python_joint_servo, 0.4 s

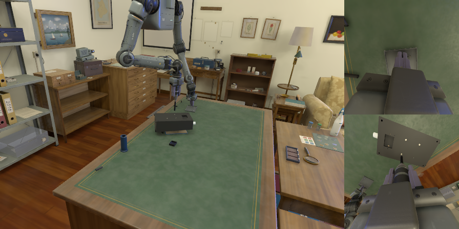R joints -18 18 -47 112 29 -87 51, 215 -86 284, 0 0 -100, -50 -87 0, 37. L joints -5 29 -44 49 -1 -38 130, 193 431 28, 4 34 -94, 99 -13 0, 2. Torso joints 778. Base. Camera 742 -1447 750, -34 85 -40, 92 39 5
right.servo_j([-0.306, 0.315, -0.827, 1.960, 0.506, -1.513, 0.888])
right.gripper.move(0.037)
left.servo_j([-0.091, 0.498, -0.763, 0.851, -0.025, -0.658, 2.273])
left.gripper.move(0.002)
torso.move(0.778)
base.move(0.000, 0.000, 0.000)

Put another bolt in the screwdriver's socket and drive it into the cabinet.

right.servo_j([-0.303, 0.319, -0.832, 1.966, 0.508, -1.519, 0.892])
right.gripper.move(0.027)
left.servo_j([-0.097, 0.555, -0.681, 0.853, -0.250, -0.493, 2.327])
left.gripper.move(0.000)
torso.move(0.777)
